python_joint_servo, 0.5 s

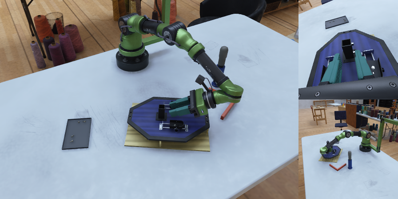R joints -8 70 4 45 -111 151 -107, 473 -64 94, -51 -75 -42, -83 56 0, 32. Camera 1015 -469 768, -64 36 -68, 49 87 -1
arm.servo_j([-0.144, 1.229, 0.063, 0.787, -1.934, 2.628, -1.864])
arm.gripper.move(0.032)

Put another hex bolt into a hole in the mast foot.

arm.servo_j([-0.135, 1.041, -0.008, 0.922, -1.812, 2.598, -1.871])
